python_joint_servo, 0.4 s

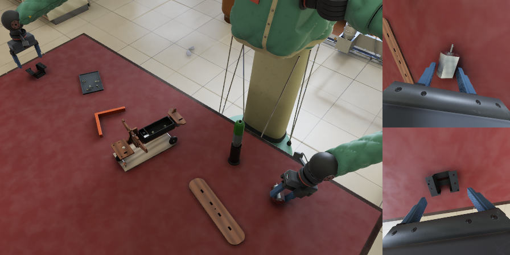R joints 64 68 -75 58 -93 77 -103, 765 -861 78, 0 0 -100, 100 4 0, 99. L joints 67 81 -99 118 -101 38 -106, 592 425 31, 27 -36 -89, -55 70 -45, 50. Torso joints 710. Camera 1254 583 1057, -51 -44 -74, -65 76 0
right.servo_j([1.114, 1.188, -1.301, 1.010, -1.625, 1.343, -1.801])
right.gripper.move(0.099)
left.servo_j([1.176, 1.421, -1.734, 2.066, -1.769, 0.655, -1.845])
left.gripper.move(0.050)
torso.move(0.710)

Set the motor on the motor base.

right.servo_j([1.114, 1.189, -1.301, 1.012, -1.625, 1.343, -1.801])
left.servo_j([1.173, 1.415, -1.735, 2.063, -1.774, 0.655, -1.840])
left.gripper.move(0.030)
